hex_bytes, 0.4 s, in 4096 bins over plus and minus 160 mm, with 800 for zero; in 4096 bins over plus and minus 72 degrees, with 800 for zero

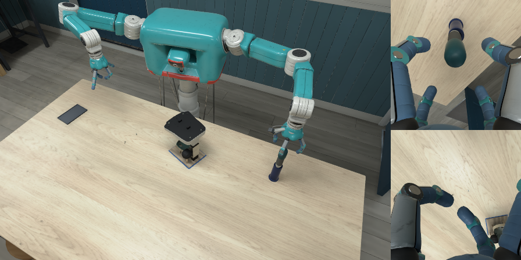R -470 780 1070, 0 100 0, 96 0 -29, 12, tips 0 -13 111, 96 0 108, 0 12 111, -95 0 110. L 363 831 668, 0 100 1, -80 0 60, 84, tips 0 48 123, 48 0 124, 0 -49 123, -48 0 123. Base. Camera 1079, -1 74 67, 100 1 0

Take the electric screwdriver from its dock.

800800800800800800E8680080080080080080080080080080080080080F809A717FC7FA807555800800800800800800800800800800800800800800800
